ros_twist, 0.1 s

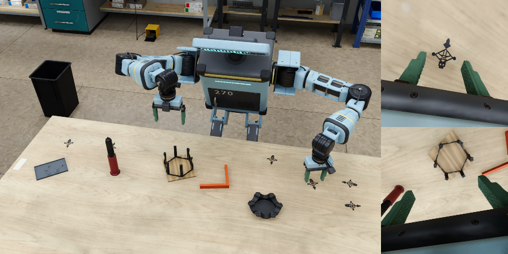R 470 -233 1042, 0 0 -100, 0 100 0, 110. L 460 417 799, 0 -1 -100, 31 -95 0, 62. Base. Camera 1745 185 2098, -75 -19 -64, -23 97 -3

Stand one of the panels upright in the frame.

right_twist: {linear: {x: 0.000, y: 0.000, z: 0.000}, angular: {x: 0.00, y: 0.00, z: 0.00}}
right_gripper: {position: 0.110}
left_twist: {linear: {x: -0.009, y: -0.004, z: -0.030}, angular: {x: 0.00, y: 0.00, z: 0.00}}
left_gripper: {position: 0.062}
cmd_vel: {linear: {x: 0.000, y: 0.000}, angular: {z: 0.00}}
